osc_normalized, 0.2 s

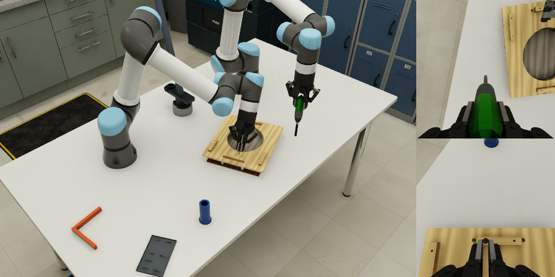R 474 -85 114, 18 -46 -87, -92 -38 1, 6. L 588 132 277, 0 -1 -100, -97 -26 0, 30. Camera 1286 -1002 1202, -56 51 -65, 69 72 -3

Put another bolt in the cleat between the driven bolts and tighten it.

[0.003, 0.008, -0.076, 0.000, 0.000, 0.000, 1.00, 0.000, -0.001, 0.000, 0.000, 0.000, 0.000, 0.57]
